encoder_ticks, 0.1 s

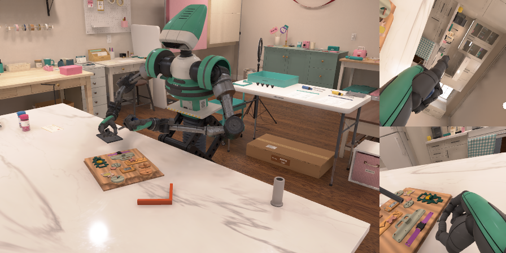R joints 25 61 -45 118 33 -22 82, 489 -106 76, 13 76 -64, 99 -10 9, 0, tips 18 39 106, 19 51 108, 6 45 65, -10 42 58, -22 41 53. L joints 24 40 -45 116 106 37 80, 550 104 273, 51 -40 76, -86 -14 50, 0, tips 65 -95 79, 22 -37 74, 5 -36 73, -11 -29 66, -28 -39 71. Torso joints 229. Base. Camera 1405 1267 713, -70 -63 -34, -68 74 2
2329,2743,1540,3389,2428,1802,2976,0,18,39,106,19,51,108,6,45,65,-10,42,58,-22,41,53,2320,2508,1535,3363,3257,2474,2955,0,65,-95,79,22,-37,74,5,-36,73,-11,-29,66,-28,-39,71,229,0,0,2048

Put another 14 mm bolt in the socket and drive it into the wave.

2329,2743,1541,3389,2427,1803,2977,0,18,43,104,20,49,106,6,45,65,-10,41,58,-21,41,53,2330,2490,1503,3327,3085,2482,3052,0,64,-95,80,22,-38,68,5,-38,67,-12,-32,60,-28,-40,69,229,0,0,2048
